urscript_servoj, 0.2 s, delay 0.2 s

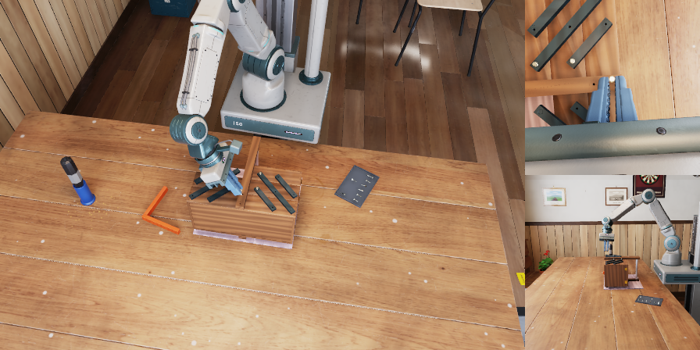R joints 21 25 17 103 27 57 -115, 552 38 1009, 3 49 -87, 100 5 6, 6. Torso joints 502. Base. Camera 1179 246 1937, -59 -13 -80, -22 98 0
servoj([0.3717, 0.4280, 0.2886, 1.8032, 0.4725, 0.9992, -2.0127])
rq_move(241)
set_torso([0.502])
set_base([0.000, 0.000, 0.0000])

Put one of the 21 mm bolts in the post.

servoj([0.3683, 0.4659, 0.2738, 1.8065, 0.4846, 0.9620, -2.0520])
rq_move(255)
set_base([0.000, 0.000, 0.0003])
